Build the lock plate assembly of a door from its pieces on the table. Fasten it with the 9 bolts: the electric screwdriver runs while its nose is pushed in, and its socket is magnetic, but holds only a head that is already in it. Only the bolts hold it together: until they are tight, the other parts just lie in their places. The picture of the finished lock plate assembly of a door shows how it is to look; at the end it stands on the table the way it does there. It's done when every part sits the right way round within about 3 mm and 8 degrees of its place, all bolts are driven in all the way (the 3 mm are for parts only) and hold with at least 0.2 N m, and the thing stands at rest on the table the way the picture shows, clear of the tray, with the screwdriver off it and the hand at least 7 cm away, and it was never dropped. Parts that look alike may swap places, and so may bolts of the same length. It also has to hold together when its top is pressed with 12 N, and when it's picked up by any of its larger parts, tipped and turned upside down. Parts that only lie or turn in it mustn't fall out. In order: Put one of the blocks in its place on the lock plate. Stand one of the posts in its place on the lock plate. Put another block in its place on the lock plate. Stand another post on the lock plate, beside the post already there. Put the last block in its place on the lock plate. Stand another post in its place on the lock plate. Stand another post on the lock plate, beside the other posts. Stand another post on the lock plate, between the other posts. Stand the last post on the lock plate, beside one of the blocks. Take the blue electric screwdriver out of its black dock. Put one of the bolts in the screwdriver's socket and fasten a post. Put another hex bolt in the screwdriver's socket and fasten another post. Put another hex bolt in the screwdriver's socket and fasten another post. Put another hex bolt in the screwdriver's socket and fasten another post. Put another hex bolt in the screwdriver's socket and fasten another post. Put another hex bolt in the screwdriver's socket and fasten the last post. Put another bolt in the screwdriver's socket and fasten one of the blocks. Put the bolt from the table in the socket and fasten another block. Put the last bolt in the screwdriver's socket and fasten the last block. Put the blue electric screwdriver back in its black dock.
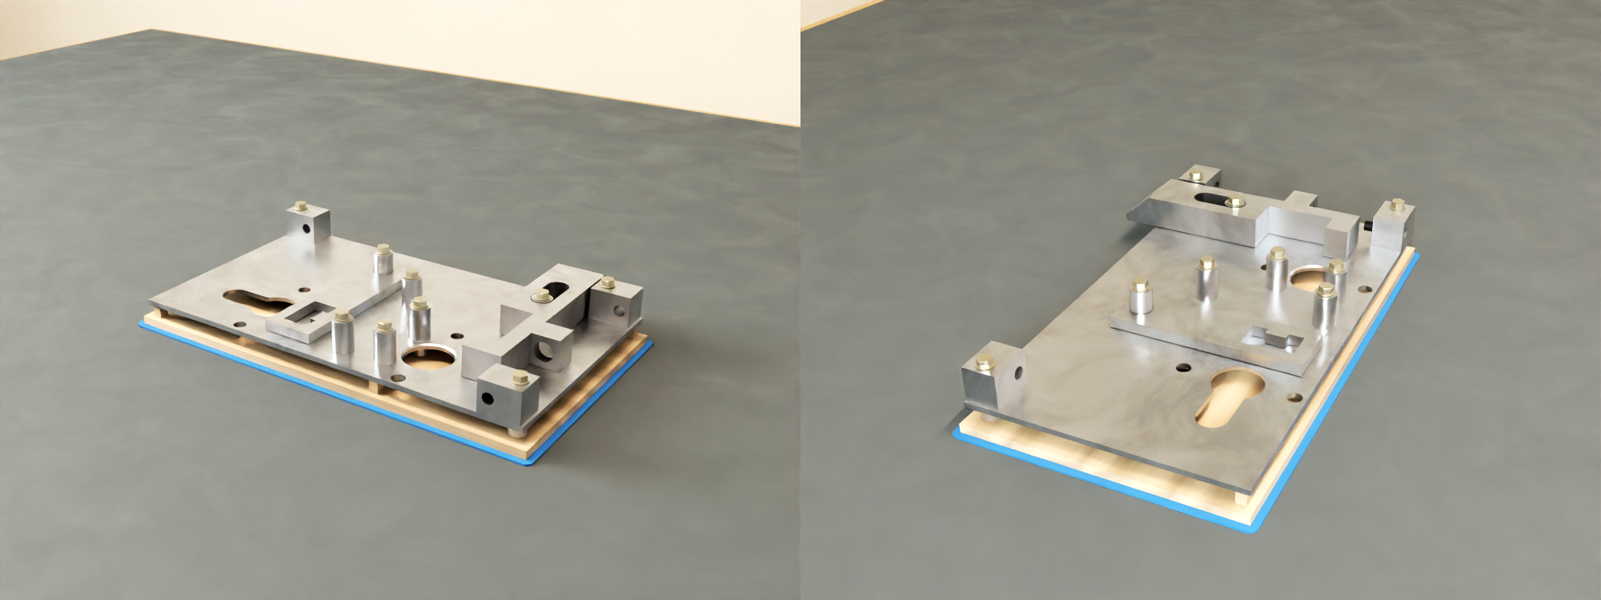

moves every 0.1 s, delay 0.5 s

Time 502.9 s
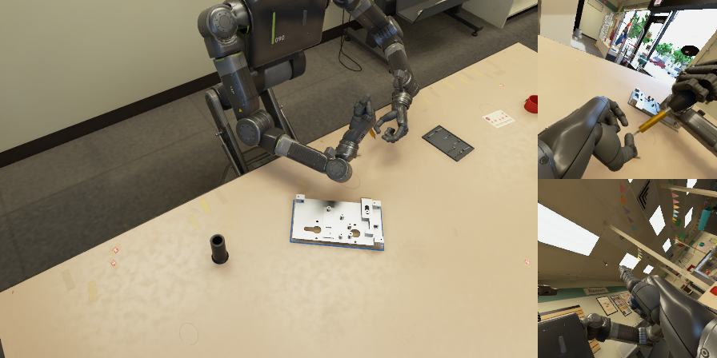C550 R564701494483463591585448495000t567594579i522546583m505540579r488536575l471546577e488734496 L589743494422548460456504590005t518468607i518439608m507456574r490460566l478461560e617723611

R484493460494512512500 L485499479505507482500
R488495463495512513500e473485480 L485499478505507482500
R492496468495512513500 L485501478504506482500
R496499471496512513500 L486502477503507482500
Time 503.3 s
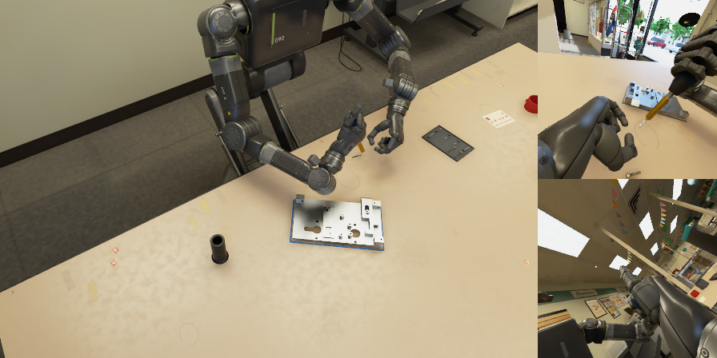C550 R555699477498466594590458487000t567594579i522546583m505540579r488536575l471546577e477731487 L583744483433569472466505594005t518468607i518439608m507456574r490460566l478461560e617724594

R499501474496512513500 L486501476503507482500
R502506479497510512500 L484502475503507482500
R504509486498508511500 L482503474502506482500
R504513493498505507500 L480506471501506483500
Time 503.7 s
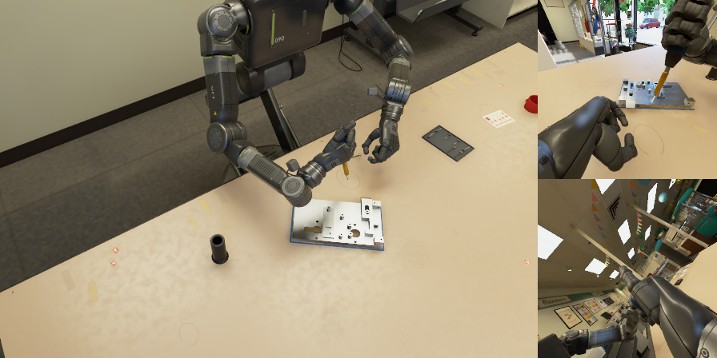C550 R550697460520474594592473473000t567594579i522546583m505540579r488536575l471546577e467725479 L577745473451586484477505597005t518468607i518439608m507456574r490460566l478461560e616722577

R502513500 L479509469500505485500
R501508502499501501500 L481511471500503490500
L484511475500502494500e479493475
R500498502 L487509481499501497500
